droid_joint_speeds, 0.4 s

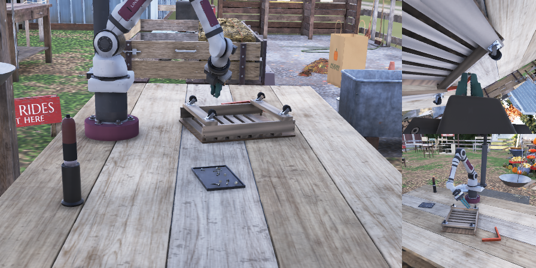R joints 10 33 120 39 65 54, 331 112 116, -2 71 -71, -78 42 45, 6. Camera 271 -1607 475, 1 96 -28, 100 0 2

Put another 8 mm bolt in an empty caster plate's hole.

[-0.85, -0.37, -0.06, -1.17, 0.07, 1.06, 0.96]
